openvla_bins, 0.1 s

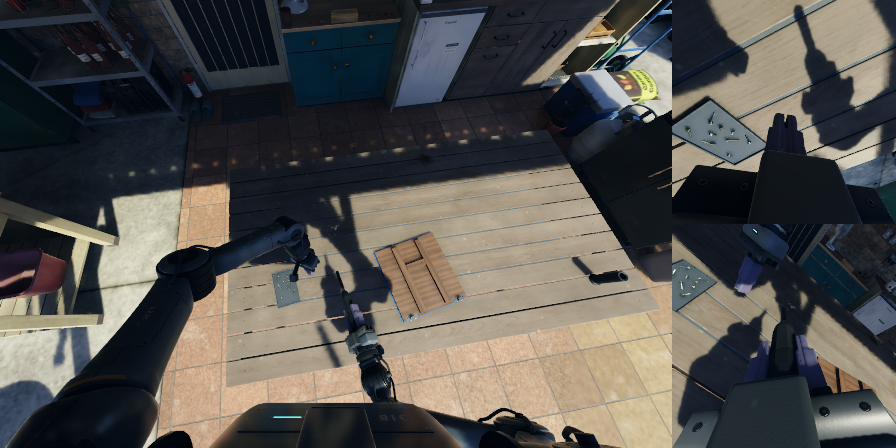R 52 299 773, -30 -70 65, 59 -67 -45, 29. L -103 191 917, 12 58 81, 89 30 -35, 2. Base. Head 0 69. Camera 1001, 0 -36 -93

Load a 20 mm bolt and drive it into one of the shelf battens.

127 124 131 128 128 128 0 136 119 129 125 123 105 0 128 128 128 128 128
